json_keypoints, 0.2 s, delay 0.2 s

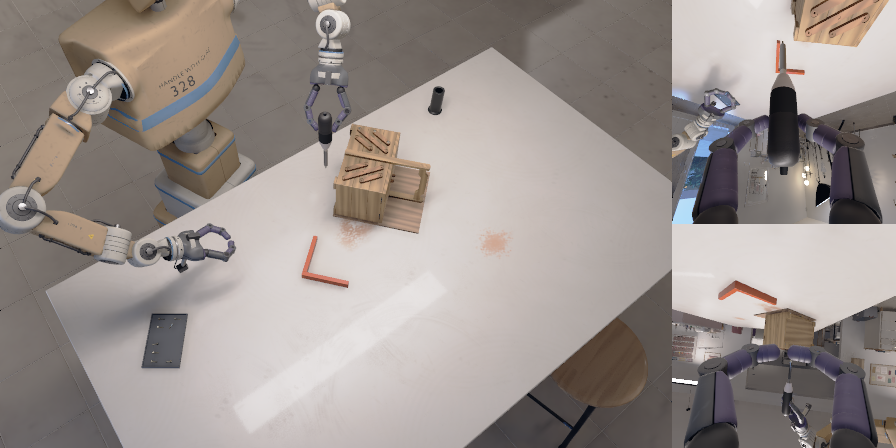R 374 -273 901, 43 78 -46, -89 46 -5, 7, tips 0 -12 130, 0 12 130. L 481 20 1123, 25 -55 -80, 90 43 -2, 28, tips 0 22 145, 0 -23 146. Base. Camera 996 -780 2135, -28 47 -84, 85 52 0
{"right": {"points": [322.7, -366.6, 955.9, 386.5, -279.6, 901.6, 362.3, -267.0, 900.1], "thumb": [0.0, -12.3, 129.9], "index": [0.0, 11.5, 130.3]}, "left": {"points": [451.8, 86.5, 1218.7, 503.0, 30.8, 1122.5, 459.7, 10.1, 1123.4], "thumb": [0.0, 21.9, 145.3], "index": [0.0, -22.7, 146.3]}, "base": [0.0, 0.0, 0.000]}

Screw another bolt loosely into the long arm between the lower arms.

{"right": {"points": [325.6, -430.7, 961.8, 371.8, -367.0, 870.2, 346.8, -356.5, 868.9], "thumb": [0.0, -11.9, 129.7], "index": [0.0, 11.8, 130.5]}, "left": {"points": [479.7, 144.8, 1219.6, 530.2, 91.2, 1123.4, 502.1, 74.0, 1123.9], "thumb": [0.0, -5.3, 133.3], "index": [0.0, 18.2, 123.8]}, "base": [0.0, -0.1, 0.000]}
